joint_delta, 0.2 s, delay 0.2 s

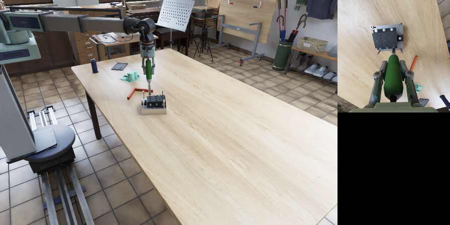R joints 52 92 231 231 0 -92 67, 616 -729 975, 0 0 -100, -87 49 0, 30. Torso joints 680. Base. Camera 128 -1711 1428, 44 71 -55, 85 -53 1

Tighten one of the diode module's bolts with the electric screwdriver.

R501494500500500506499470
